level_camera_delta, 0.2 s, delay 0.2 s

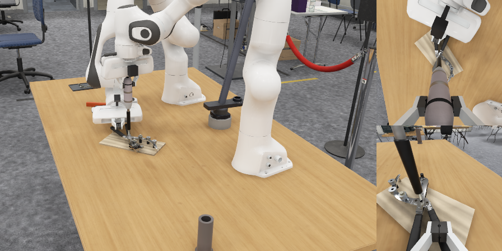R -253 713 1574, 19 37 -91, -98 1 -20, 1. L -206 516 1523, -1 100 1, 83 0 56, 32. Camera 1522, 1 41 91, 100 -4 0

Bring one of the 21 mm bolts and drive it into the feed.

R500500500500500500504 L500504500500500500468
